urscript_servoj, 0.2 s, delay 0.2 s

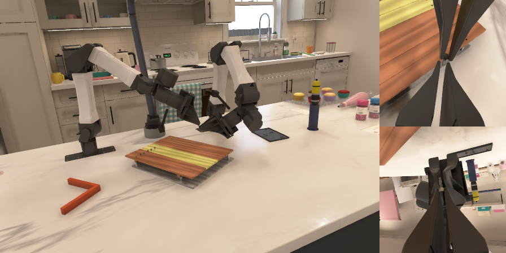R joints 59 2 124 -6 81 -6, 272 99 113, 30 82 -49, -94 34 -1, 6. L joints 5 18 121 65 34 62, 278 116 94, -30 -80 -51, -94 35 0, 8. Camera 1169 -317 412, -88 38 -30, 41 91 -7
servoj([1.0310, 0.0395, 2.1654, -0.1103, 1.4080, -0.1009]) # right
rq_move(234) # right
servoj([0.0918, 0.3135, 2.1083, 1.1327, 0.5938, 1.0889]) # left
rq_move(229) # left

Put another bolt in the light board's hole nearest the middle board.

servoj([1.0279, 0.0116, 2.1755, -0.0839, 1.4006, -0.1169]) # right
rq_move(240) # right
servoj([0.0633, 0.3164, 2.0898, 1.1848, 0.6080, 1.0279]) # left
